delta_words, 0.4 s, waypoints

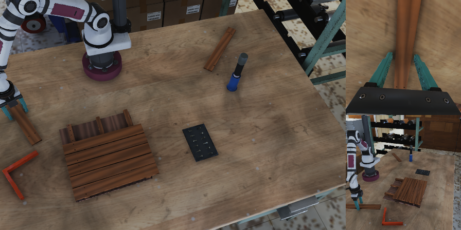R -515 1192 714, 1 100 0, 79 -1 61, 54. Camera 1210, 7 85 52, 100 -8 0

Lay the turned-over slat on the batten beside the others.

R down 2 tipaway 0 close 1
